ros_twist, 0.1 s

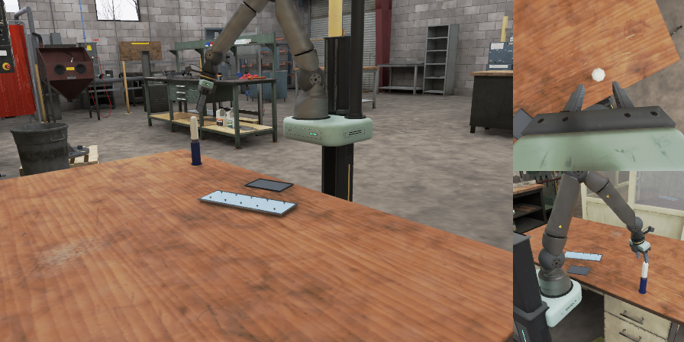R 425 -281 1003, 31 -14 -94, -41 -91 0, 52. Base. Camera 1337 1317 1209, -58 -77 -26, -79 61 -3

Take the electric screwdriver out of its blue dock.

twist: {linear: {x: 0.040, y: -0.015, z: -0.102}, angular: {x: 0.00, y: 0.01, z: 0.65}}
gripper: {position: 0.052}
cmd_vel: {linear: {x: 0.000, y: 0.000}, angular: {z: 0.00}}
